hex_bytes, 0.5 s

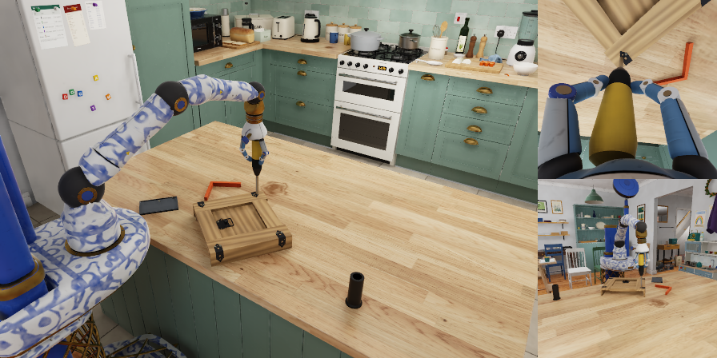R -55 655 1327, -2 100 6, -66 -6 74, 27, tips 0 -37 146, 13 5 145, -13 6 146. Base. Camera 868, 0 49 87, 100 0 0

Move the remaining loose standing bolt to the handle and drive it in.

7E980D7828387F38CDE9E800800800800800800800800800800800800
